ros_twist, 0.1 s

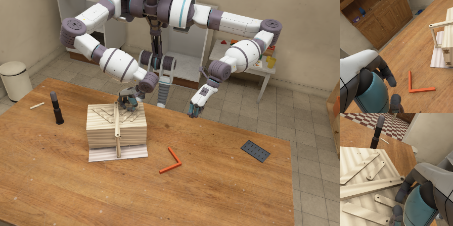R 541 42 162, 9 -3 -100, -33 -95 0, 2, tips 24 42 133, 27 72 135, 9 56 78. L 563 432 273, 0 0 -100, -94 34 0, 8, tips 24 -38 133, 26 -79 136, 9 -54 93. Base. Camera 1588 532 1150, -74 -17 -65, -29 95 8

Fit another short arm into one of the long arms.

right_twist: {linear: {x: 0.000, y: 0.000, z: 0.000}, angular: {x: 0.00, y: 0.00, z: 0.00}}
right_gripper: {position: 0.003}
right_thumb: {thumb_x: 0.000, thumb_y: -0.010, thumb_z: 0.000}
right_index: {index_x: -0.001, index_y: 0.010, index_z: 0.000}
right_middle: {middle_x: 0.000, middle_y: 0.000, middle_z: 0.000}
left_twist: {linear: {x: 0.000, y: 0.000, z: 0.000}, angular: {x: 0.00, y: 0.00, z: 0.00}}
left_gripper: {position: 0.008}
left_thumb: {thumb_x: 0.000, thumb_y: 0.000, thumb_z: 0.000}
left_index: {index_x: 0.000, index_y: 0.000, index_z: 0.000}
left_middle: {middle_x: 0.000, middle_y: 0.000, middle_z: 0.000}
cmd_vel: {linear: {x: 0.000, y: 0.000}, angular: {z: 0.00}}
